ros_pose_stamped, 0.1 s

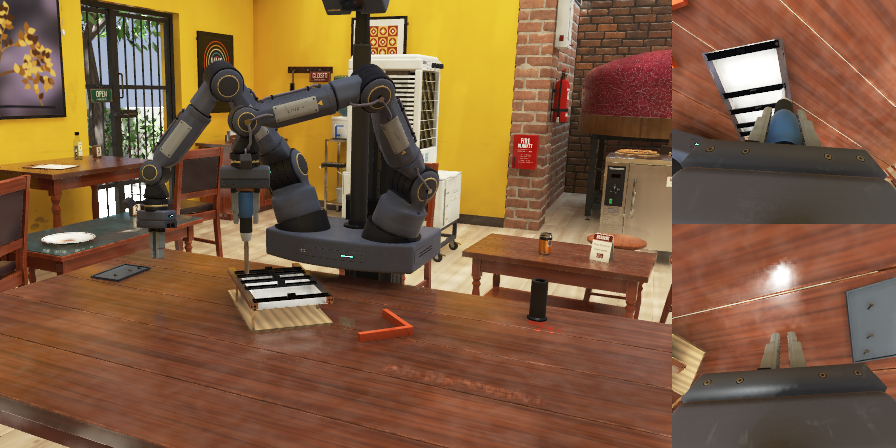R 391 -418 85, 12 9 -99, -12 -99 -10, 11. L 498 -55 241, -1 0 -100, 50 -87 0, 34. Base. Camera 1743 776 535, -88 -42 -20, -44 90 2
right_pose: {position: {x: 0.3912, y: -0.4175, z: 0.0849}, orientation: {x: -0.995, y: 0.064, z: -0.055, w: 0.047}}
right_gripper: {position: 0.0108}
left_pose: {position: {x: 0.4980, y: -0.0550, z: 0.2406}, orientation: {x: 0.966, y: 0.257, z: -0.007, w: 0.001}}
left_gripper: {position: 0.0340}
base: {forward: 0.0000, left: 0.0000, turn_left: 0.000}

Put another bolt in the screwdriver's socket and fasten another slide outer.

right_pose: {position: {x: 0.3915, y: -0.4695, z: 0.0788}, orientation: {x: -0.989, y: 0.139, z: -0.037, w: 0.028}}
left_pose: {position: {x: 0.4980, y: -0.0550, z: 0.2412}, orientation: {x: 0.966, y: 0.258, z: -0.007, w: 0.000}}
left_gripper: {position: 0.0239}
base: {forward: 0.0000, left: -0.0001, turn_left: 0.000}
